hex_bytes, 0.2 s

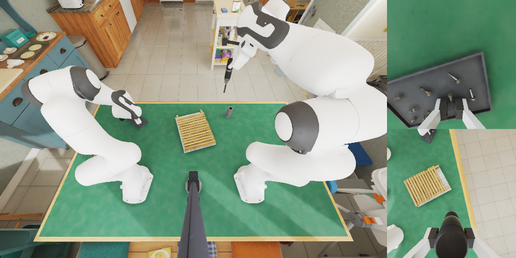R 203 427 660, -43 90 9, 21 0 98, 36. L -470 880 612, -1 100 0, -57 0 82, 11. Head 0 60. Camera 1656, 0 87 50, 100 0 0

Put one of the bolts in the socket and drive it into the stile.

A267E77538797E570DAC07FA805812800800800DD3800800
